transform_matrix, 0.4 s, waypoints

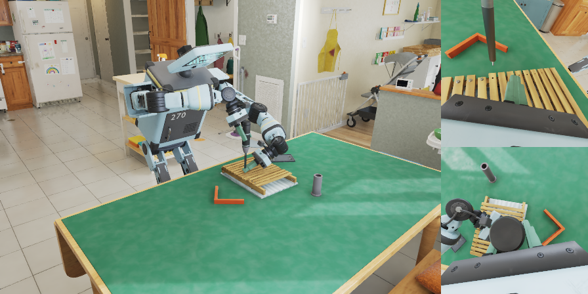R 630 -7 258, 47 18 -86, 35 -93 -1, 36. L 591 25 67, -33 -78 -53, -92 39 0, 0. Base. Camera 1716 -1017 804, -73 57 -37, 62 78 0
right matrix: 0.809 0.355 0.469 0.630 0.304 -0.935 0.183 -0.007 0.503 -0.005 -0.864 0.258; gripper: 0.036
left matrix: -0.209 -0.921 -0.328 0.591 -0.488 0.389 -0.782 0.025 0.848 -0.003 -0.531 0.067; gripper: 0.000
base: 0.000 0.000 0.000

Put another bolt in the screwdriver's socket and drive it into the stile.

right matrix: 0.777 0.419 0.470 0.631 0.357 -0.908 0.219 -0.003 0.519 -0.003 -0.855 0.242; gripper: 0.026
left matrix: -0.210 -0.922 -0.327 0.590 -0.488 0.388 -0.782 0.024 0.847 -0.004 -0.531 0.067
